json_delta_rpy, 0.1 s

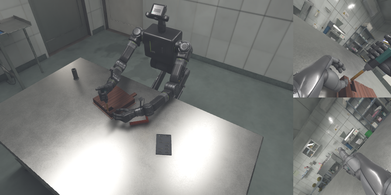R 766 37 226, 55 84 1, 84 -55 2, 0, tips 66 95 79, 22 46 73, 5 44 73, -11 44 73, -29 45 73. L 728 58 73, 9 -97 -21, -100 -9 0, 26, tips 15 -26 124, 23 -67 125, 6 -67 125, -10 -40 65, -22 -39 59. Base. Camera 1378 735 1059, -61 -40 -68, -56 83 1

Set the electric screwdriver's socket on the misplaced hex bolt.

{}
